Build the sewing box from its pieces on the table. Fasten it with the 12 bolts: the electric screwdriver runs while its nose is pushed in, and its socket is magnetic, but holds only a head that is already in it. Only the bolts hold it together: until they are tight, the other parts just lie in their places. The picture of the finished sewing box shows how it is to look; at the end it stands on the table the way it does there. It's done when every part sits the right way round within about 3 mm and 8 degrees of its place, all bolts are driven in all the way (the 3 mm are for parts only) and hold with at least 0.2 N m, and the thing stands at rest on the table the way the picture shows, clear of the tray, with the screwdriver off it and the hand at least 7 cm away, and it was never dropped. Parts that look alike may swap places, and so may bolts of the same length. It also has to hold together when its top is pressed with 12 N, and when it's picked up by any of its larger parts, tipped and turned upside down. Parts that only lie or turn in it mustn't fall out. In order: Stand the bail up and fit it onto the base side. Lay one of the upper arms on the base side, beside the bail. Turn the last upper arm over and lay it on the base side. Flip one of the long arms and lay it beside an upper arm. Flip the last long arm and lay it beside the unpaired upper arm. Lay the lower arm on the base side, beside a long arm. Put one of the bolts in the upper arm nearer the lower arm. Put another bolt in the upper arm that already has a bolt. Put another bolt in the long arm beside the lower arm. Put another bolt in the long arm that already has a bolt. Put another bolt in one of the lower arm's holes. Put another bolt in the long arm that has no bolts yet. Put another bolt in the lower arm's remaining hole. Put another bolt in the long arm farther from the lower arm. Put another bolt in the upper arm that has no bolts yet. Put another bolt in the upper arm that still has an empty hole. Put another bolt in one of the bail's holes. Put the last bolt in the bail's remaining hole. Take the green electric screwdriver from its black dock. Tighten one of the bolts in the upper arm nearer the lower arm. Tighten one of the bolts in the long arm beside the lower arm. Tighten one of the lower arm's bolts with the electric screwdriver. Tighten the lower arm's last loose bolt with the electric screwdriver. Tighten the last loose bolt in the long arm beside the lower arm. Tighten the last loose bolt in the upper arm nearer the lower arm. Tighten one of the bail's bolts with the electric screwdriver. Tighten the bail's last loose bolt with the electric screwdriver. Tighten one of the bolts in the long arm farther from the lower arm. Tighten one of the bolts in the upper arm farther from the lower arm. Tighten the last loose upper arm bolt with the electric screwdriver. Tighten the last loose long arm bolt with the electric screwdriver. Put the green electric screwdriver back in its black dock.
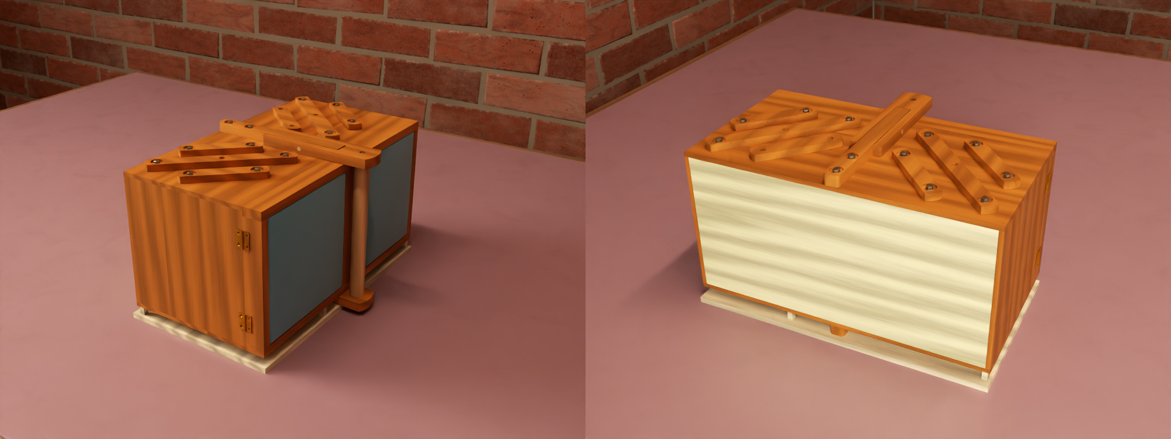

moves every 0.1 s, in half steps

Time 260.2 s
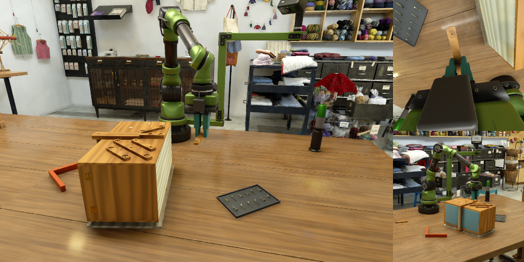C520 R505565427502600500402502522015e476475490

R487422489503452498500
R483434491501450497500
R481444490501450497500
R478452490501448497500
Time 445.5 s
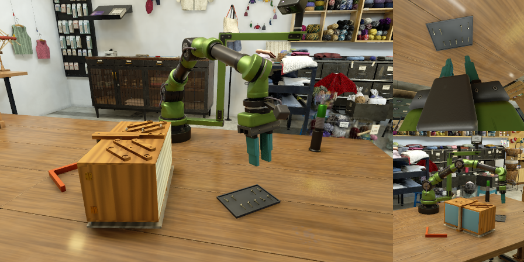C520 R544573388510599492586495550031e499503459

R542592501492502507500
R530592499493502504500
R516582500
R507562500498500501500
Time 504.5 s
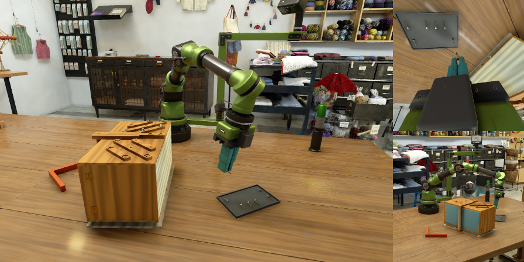C520 R519576391478597505426486434006e492506454

R446424474497458534500
R443434473499458535500
R442440471500460537500
R442446471504462539500
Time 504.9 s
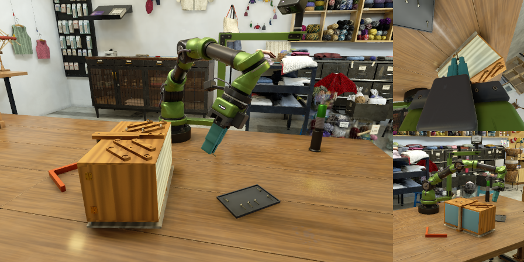C520 R507561386454588493456470415006e496503457

R442452471505462541500
R443458469508464542500
R443462469510466541500
R444468470512468541500
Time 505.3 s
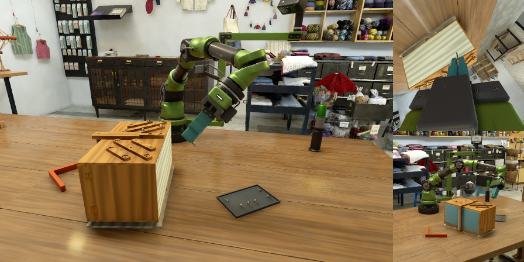C520 R496552380435574483486466407006e498503458

R445472472514470545500
R446478474517472546500
R447484473517474546500
R451490475518478543500e497506495
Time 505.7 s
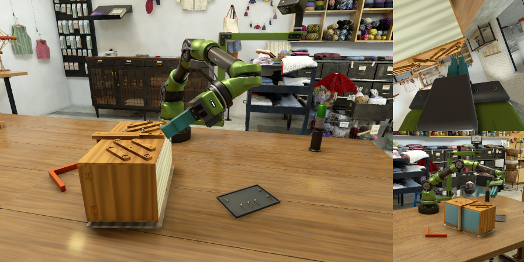C520 R484547374419552474516478404006e500504458

R456496479517482541500
R463502484515486538500
R471508487514490531500
R481516490509494520500
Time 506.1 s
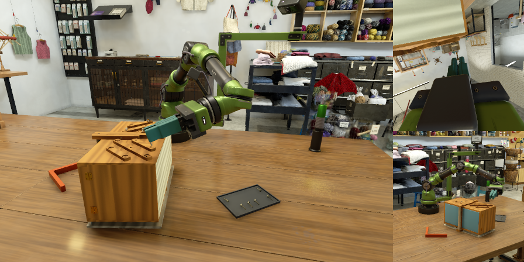C520 R474547369409528468533499406006e500507457

R485522495504496511500
R492518498
hold
hold
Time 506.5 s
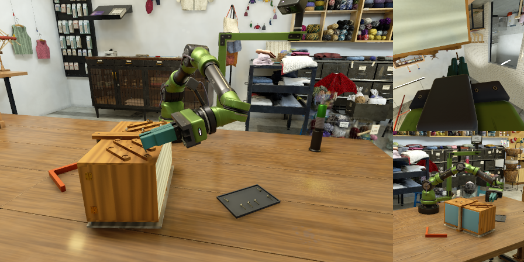C520 R472550369409524467535503406006e500508456

hold
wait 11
R500502500
R501508502
R501512502
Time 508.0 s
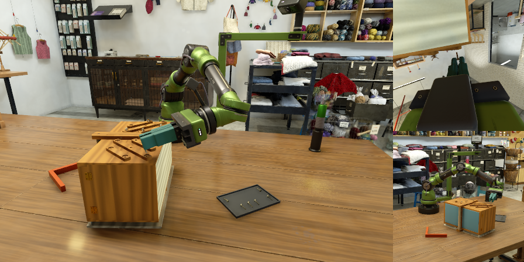C520 R472550369409524467534503406006e500508456

R503512501
R502508499
R500506500
R497504499
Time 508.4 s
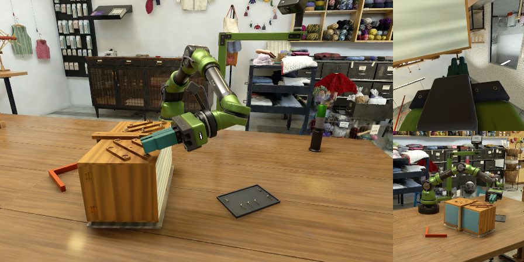C520 R473552369409524467535503406006e501509455

R496502498
R496502498
hold
R498502501
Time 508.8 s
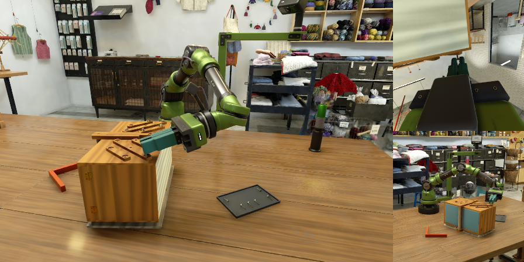C520 R472553369409524467534503406006e501509455

R500502500
R500502500
hold
hold
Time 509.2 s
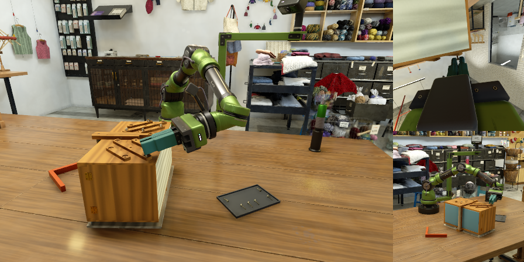C520 R472553369409524467534503406006e501509455

hold
hold
hold
hold
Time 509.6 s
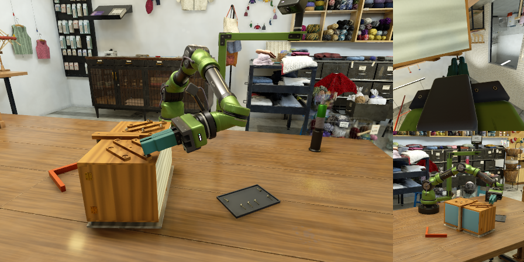C520 R472553369409524467535503406006e501509455

hold
hold
hold
hold
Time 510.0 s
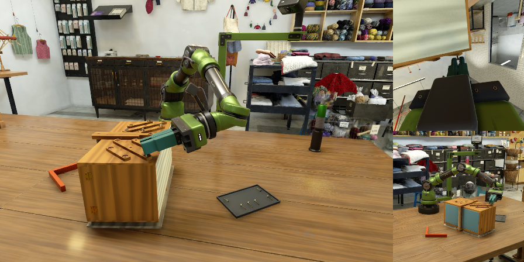C520 R472553369409524467535503406006e501509455

hold
hold
hold
hold
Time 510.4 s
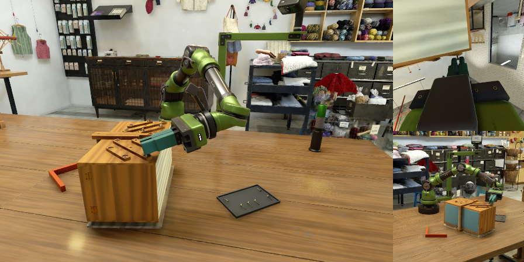C520 R472553369409524467535503406006e501509455

hold
hold
hold
hold
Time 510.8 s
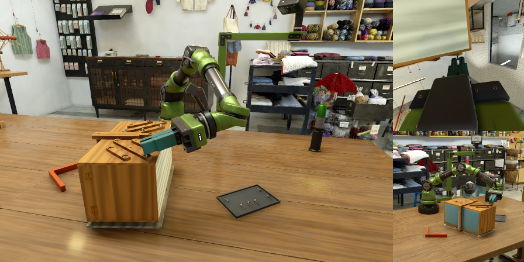C520 R472553369409524467535503406006e501509455

hold
hold
hold
hold
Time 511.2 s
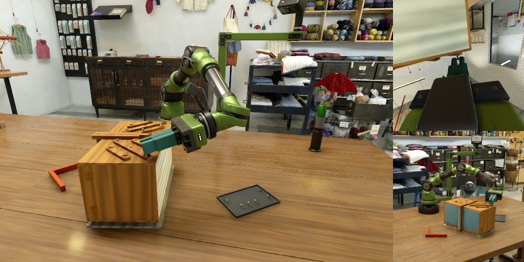C520 R472553369409524467535503406006e501509455

hold
hold
hold
hold
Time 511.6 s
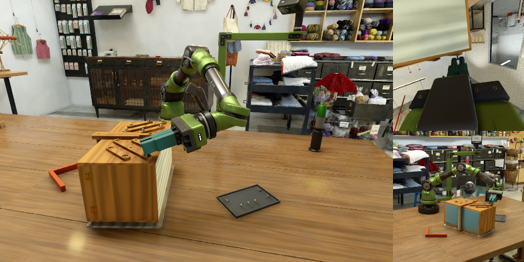C520 R472553369409524467535503406006e501509455

hold
hold
hold
hold
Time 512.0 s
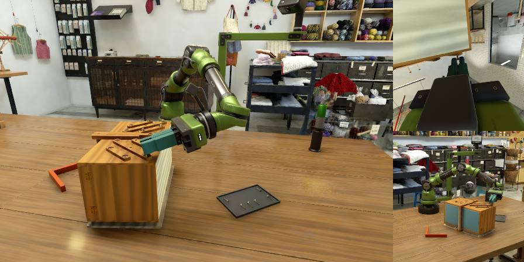C520 R472553369409524467535503406006e501509455

hold
hold
hold
hold
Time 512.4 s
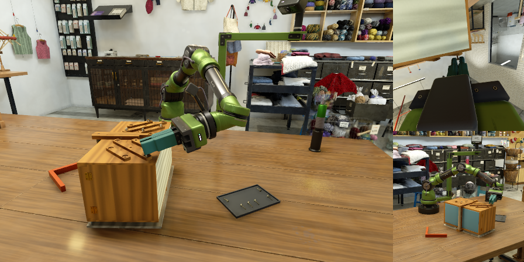C520 R472553369409524467535503406006e501509455

hold
hold
hold
hold
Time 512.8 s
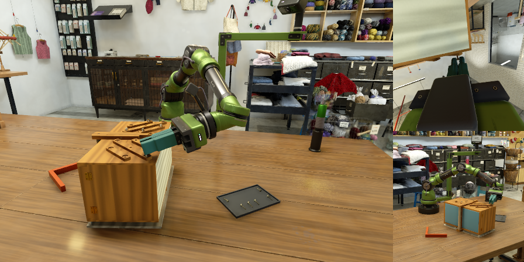C520 R472553369409524467535503406006e501509455

hold
hold
hold
hold
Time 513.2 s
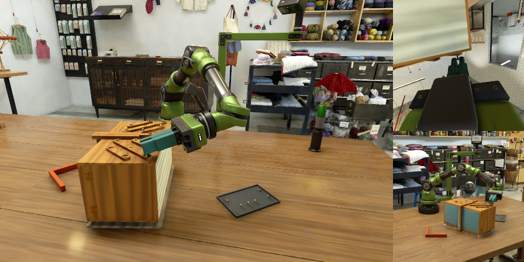C520 R472553369409524467535503406006e501509455

hold
hold
hold
hold
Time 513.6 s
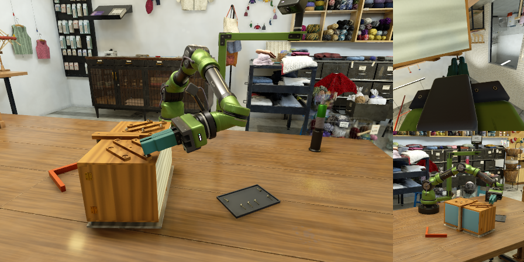C520 R472553369409524467535503406006e501509455

hold
hold
hold
hold
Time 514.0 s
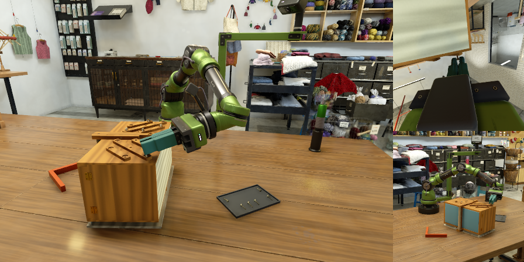C520 R472553369409524467535503406006e501509455

hold
hold
R500500500500500500515
R500500500500500500504
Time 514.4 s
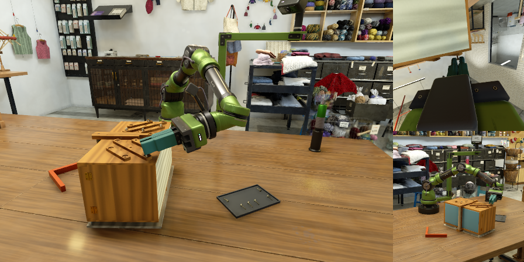C520 R472553369409524467535503406006e501509455

R500498500
R500490500
R503480501499502498510
R513470506496506489500
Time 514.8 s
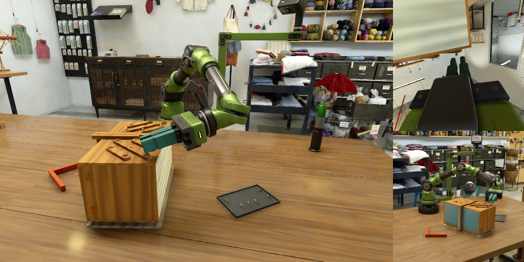C520 R473551369409524468534503406010e501509455

R522468515493510476500
R529482522489518465500
R531502526486524460500
R537514527484528456500
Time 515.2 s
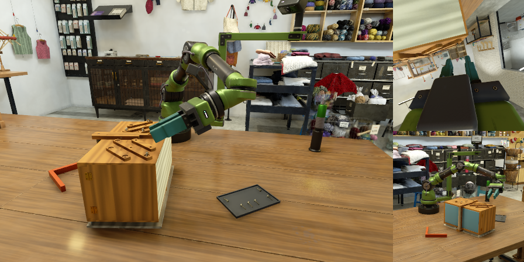C520 R478547373413543476521489403031e500506457

R541520527486528455500
R545524525486530455500
R549526525485532458500
R555528523485532458500
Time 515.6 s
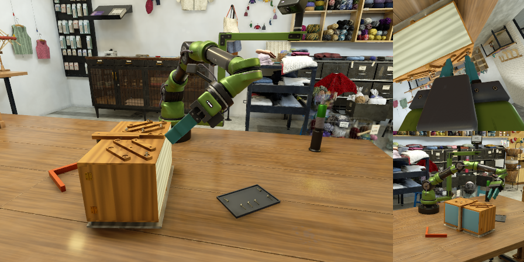C520 R488552378427568488493475404031e498506456

R559530521488532459500
R561530518488534459500
R565532516489536460500e486510487
R569532515490536459500
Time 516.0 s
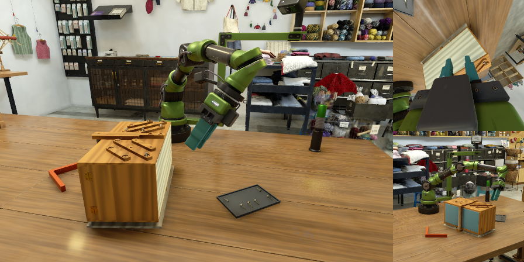C520 R501558383449586496461473412031e497507455

R573536513492538458500
R578542510493538460500
R579550509494538462500
R577562509495536464500
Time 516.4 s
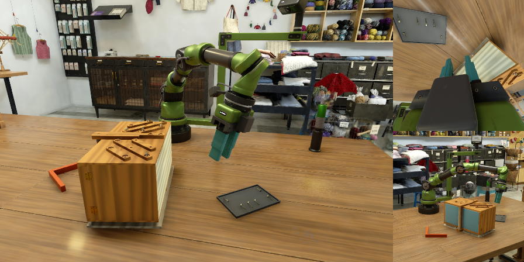C520 R518567385476597502431484429031e495510453

R570574506497534467500
R555586503498526473500
R538594501499518482500
R519584501498510489500
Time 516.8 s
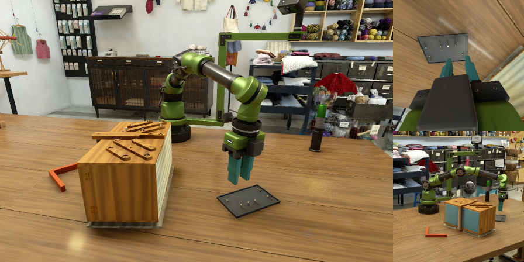C520 R530585386496600503417498445031e492514449

R507566500
R502536499499500498500
hold
hold
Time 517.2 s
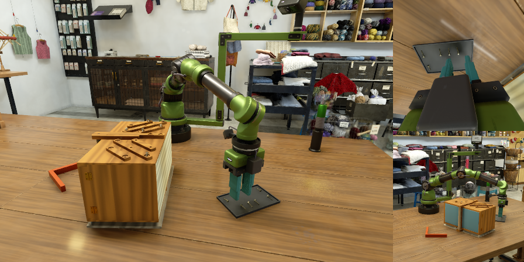C520 R531594386498600503416500446031e492517448

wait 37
R500500500500500500480
R500504500
R500508500
R498512501
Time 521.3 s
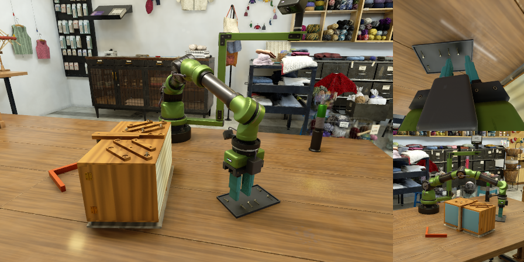C520 R531594386498600503416500446031e492517448

R497514499
R499518498
R500522500
R500520500
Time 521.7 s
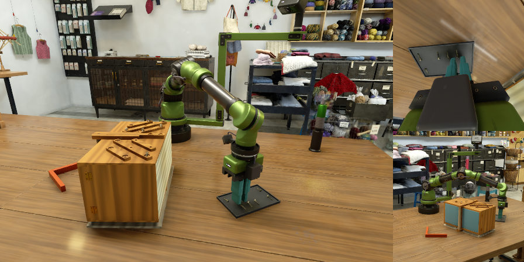C520 R531599386498600503416500446011e492519447

R500514500
R499510498
R500508500
hold
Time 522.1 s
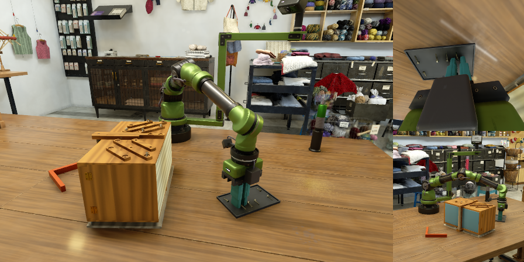C520 R530601386498600503416500446011e492520447

hold
R500500500500500500489
hold
hold
hold
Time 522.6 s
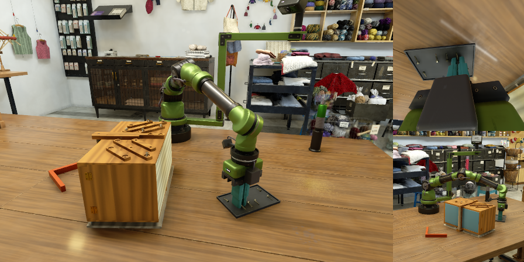C520 R530601386498600503416500446006e492520447

hold
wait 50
R498484501
R495452503
R482422506500500507500
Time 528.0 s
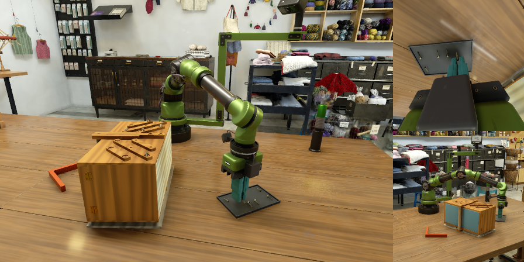C520 R529594386498600502416499446006e491517447

R468406509496500521500
R452402516492500535500
R436406521490500547500
R424412525490498554500e520450542
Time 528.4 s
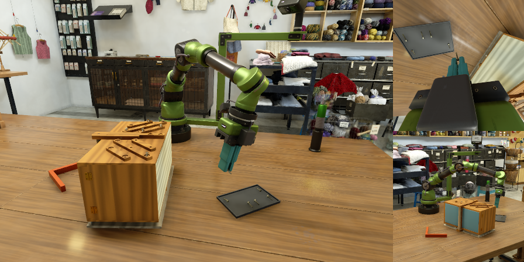C520 R518574390471596496420473446006e494505455

R419420528489494557500
R417428528494490557500
R418436529501484557500
R418442534507480556500
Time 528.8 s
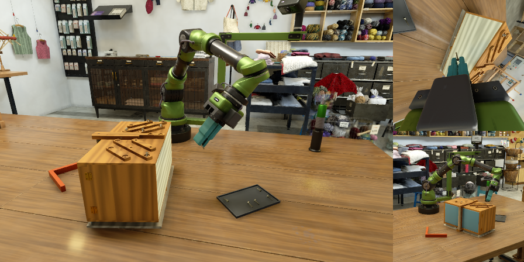C520 R501559396436576489443443441006e497496464

R419446535511478556500
R419450535515478554500
R418454538521478552500
R416458542526478549500
